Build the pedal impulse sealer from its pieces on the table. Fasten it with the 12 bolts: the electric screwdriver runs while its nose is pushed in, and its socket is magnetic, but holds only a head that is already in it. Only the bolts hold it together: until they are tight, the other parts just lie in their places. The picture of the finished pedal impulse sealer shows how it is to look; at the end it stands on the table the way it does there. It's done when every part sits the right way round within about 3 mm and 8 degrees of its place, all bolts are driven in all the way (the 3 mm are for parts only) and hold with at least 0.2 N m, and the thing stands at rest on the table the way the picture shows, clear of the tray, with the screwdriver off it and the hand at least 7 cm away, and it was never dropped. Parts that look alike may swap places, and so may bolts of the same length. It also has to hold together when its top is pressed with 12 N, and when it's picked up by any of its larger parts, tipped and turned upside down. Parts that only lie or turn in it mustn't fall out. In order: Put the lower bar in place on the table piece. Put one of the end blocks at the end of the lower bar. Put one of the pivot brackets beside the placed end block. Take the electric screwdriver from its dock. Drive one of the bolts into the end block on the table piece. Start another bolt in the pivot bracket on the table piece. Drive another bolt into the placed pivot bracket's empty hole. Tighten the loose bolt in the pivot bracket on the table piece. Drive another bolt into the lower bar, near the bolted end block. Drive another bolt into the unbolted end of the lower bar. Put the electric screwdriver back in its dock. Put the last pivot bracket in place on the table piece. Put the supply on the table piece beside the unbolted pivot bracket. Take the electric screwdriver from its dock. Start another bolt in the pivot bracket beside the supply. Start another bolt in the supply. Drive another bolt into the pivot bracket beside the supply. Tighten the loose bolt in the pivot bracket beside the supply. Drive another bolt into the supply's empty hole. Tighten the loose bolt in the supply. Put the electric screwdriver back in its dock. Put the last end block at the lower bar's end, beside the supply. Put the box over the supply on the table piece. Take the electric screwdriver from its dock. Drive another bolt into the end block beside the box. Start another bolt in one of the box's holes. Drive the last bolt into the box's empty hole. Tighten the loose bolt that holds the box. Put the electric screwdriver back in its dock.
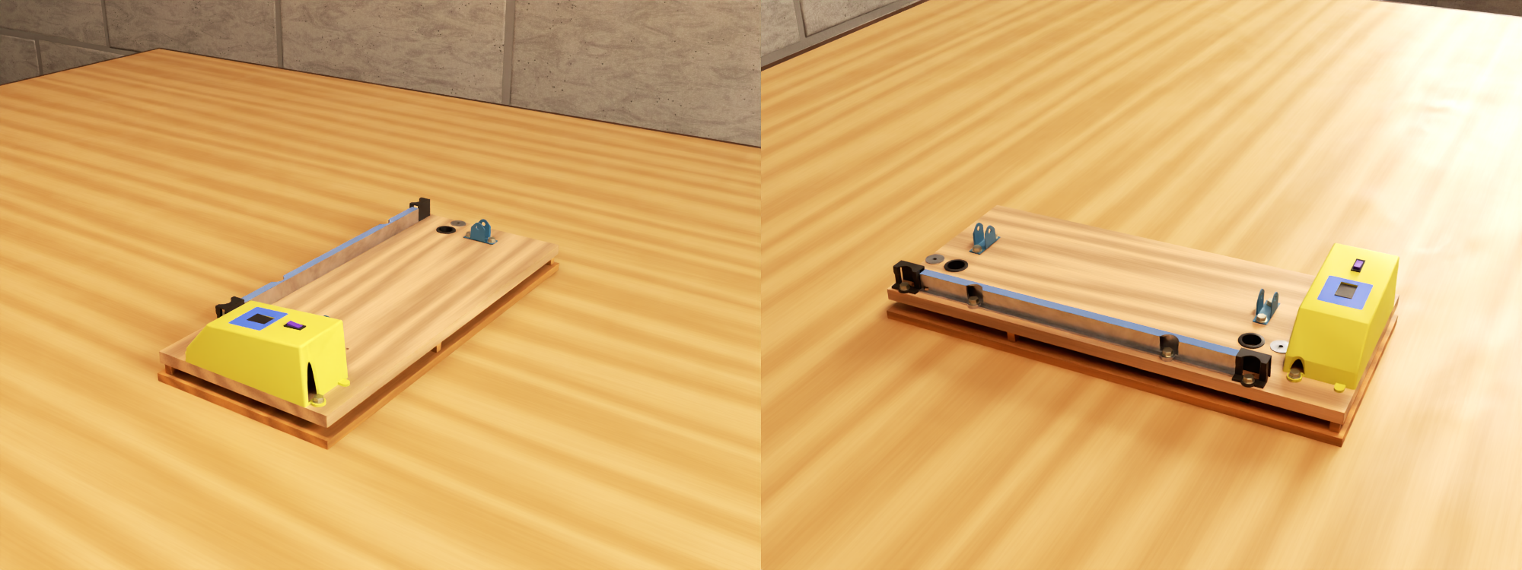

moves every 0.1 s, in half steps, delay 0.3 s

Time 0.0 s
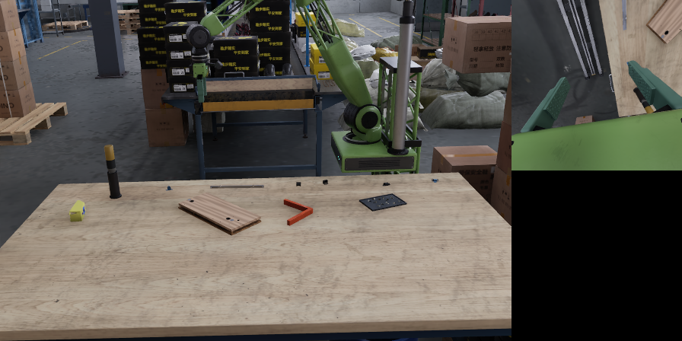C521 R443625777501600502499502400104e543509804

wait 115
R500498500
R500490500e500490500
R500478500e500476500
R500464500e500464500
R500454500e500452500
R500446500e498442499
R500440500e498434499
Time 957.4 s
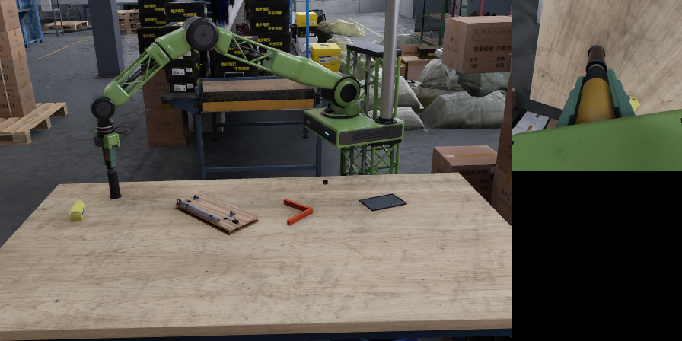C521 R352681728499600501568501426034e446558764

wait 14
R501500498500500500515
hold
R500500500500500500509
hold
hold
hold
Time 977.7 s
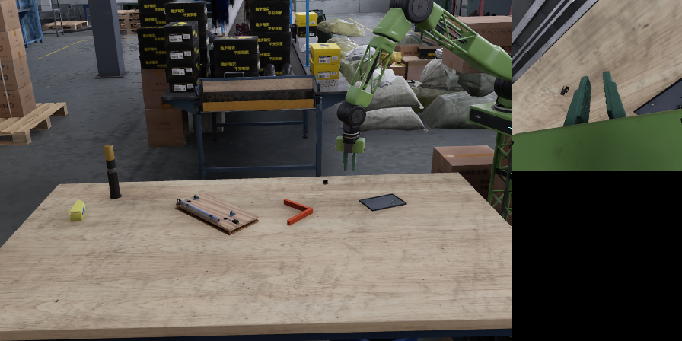C521 R588701736500600501594501467022e646539762

B549478543
B551474545
B553470547
B555468549
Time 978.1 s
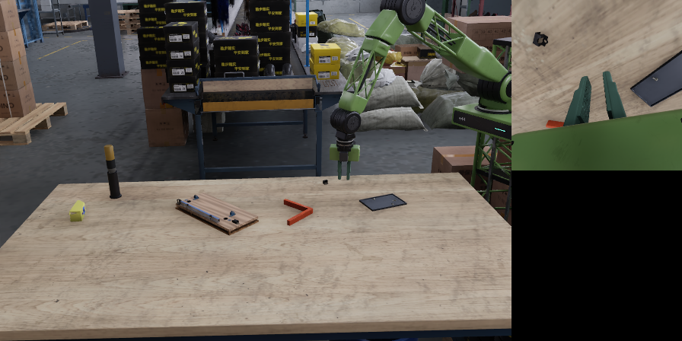C521 R580701714499600501597501477022e633539744

B555465551
B555461552
B555457552
B555454553
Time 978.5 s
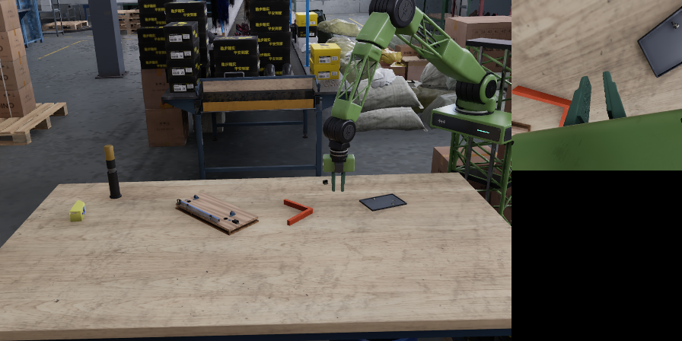C521 R569701683499600501600501494022e618539724

B555452554
B553449555
B550446555
B548444555
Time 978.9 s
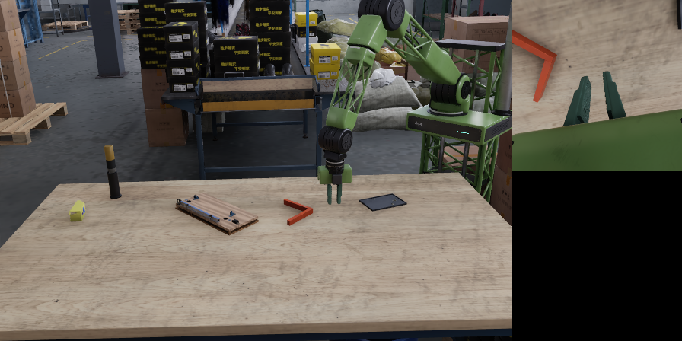C521 R563701656499600501599501511022e604539705

B545443555
R500500500 B542442554
B538441553
B535441552
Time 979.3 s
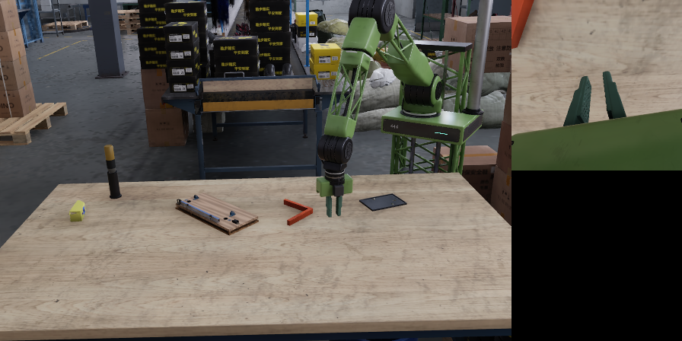C521 R561701636499600501597501526022e593539688

B532442551
B528443549
B525445547
B522447546
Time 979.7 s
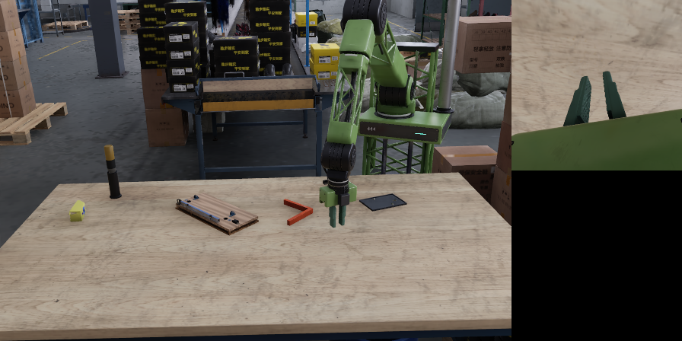C521 R562701618499600501590501543022e586539676

B518449544
B515451541
B513455539
B511458537
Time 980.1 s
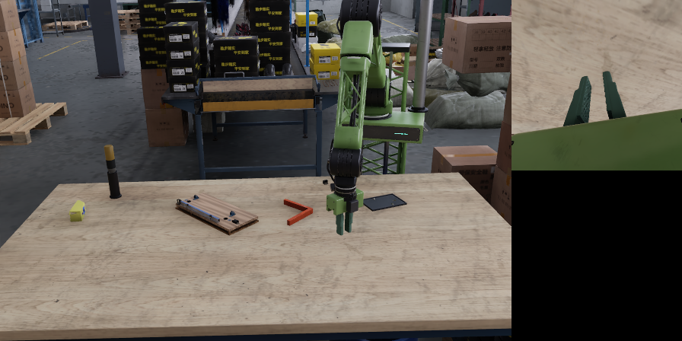C521 R567701609499600501584501555022e582539669

B508462534
B507465530
B506469527
B503473525
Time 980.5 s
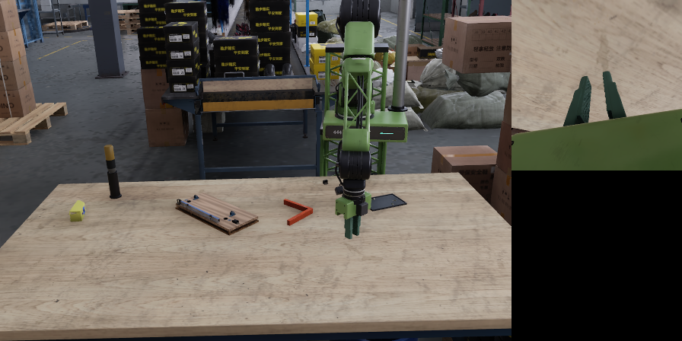C521 R572701604499600500577501564022e580539665

B502477522
B503480518
B502484514
B500488511
